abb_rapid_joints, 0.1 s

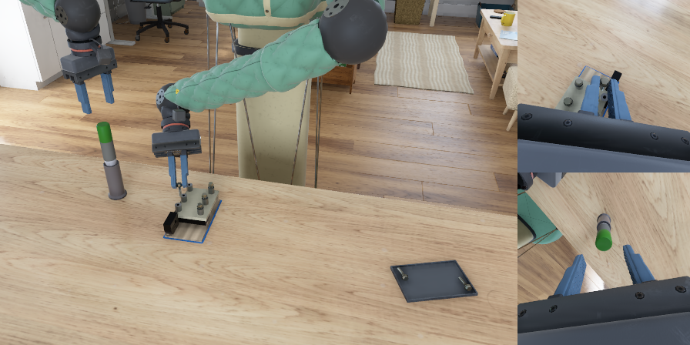R joints 84 63 -105 130 -106 77 0, 557 -268 265, 0 0 -100, 94 -34 0, 56. L joints 75 9 -124 110 26 -102 -44, 611 -60 112, 72 29 -63, 34 -94 -5, 14. Torso joints 855. Base. Camera 1413 334 721, -81 -21 -55, -24 97 0
T_ROB_R: MoveAbsJ [83.7,62.7,-104.6,130.4,-106.0,76.6,0.0], vmax, fine, tool0;
T_ROB_R: g_MoveTo 55.7;
T_ROB_L: MoveAbsJ [75.5,9.3,-123.7,110.0,26.2,-101.5,-44.4], vmax, fine, tool0;
T_ROB_L: g_MoveTo 13.5;
Set_torso [854.8];
Set_base [0.0,0.0,0.0];

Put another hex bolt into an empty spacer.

T_ROB_L: MoveAbsJ [75.3,9.1,-123.7,109.6,26.1,-101.4,-44.4], vmax, fine, tool0;
T_ROB_L: g_MoveTo 7.9;
